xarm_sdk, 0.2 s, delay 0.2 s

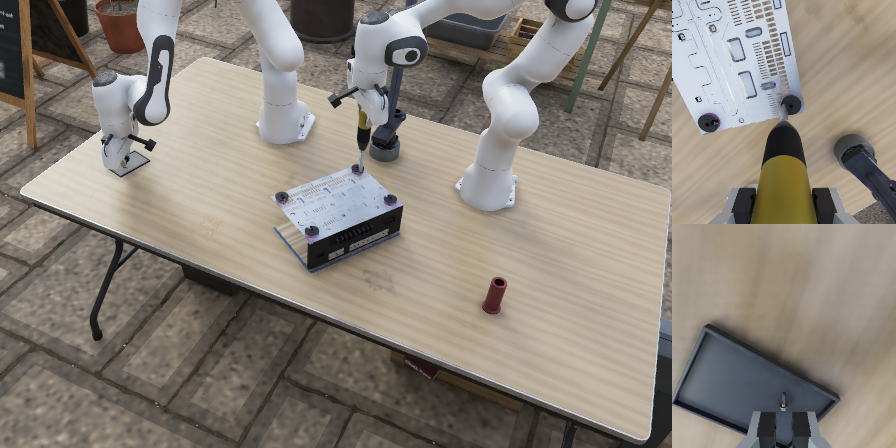R 469 -684 37, -1 1 -100, 95 32 0, 10. L 269 20 302, -1 -1 -100, -71 -71 1, 37. Camera 1611 505 1215, -68 -28 -68, -42 91 5
right.set_servo_cartesian([469.0, -684.0, 37.0, -179.7, -0.5, 108.4])
right.set_gripper_position(107)
left.set_servo_cartesian([268.9, 19.8, 302.4, 179.3, 0.2, -45.0])
left.set_gripper_position(389)

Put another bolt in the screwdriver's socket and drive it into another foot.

left.set_servo_cartesian([266.8, 18.7, 301.4, 180.1, 0.2, -45.0])
left.set_gripper_position(0)
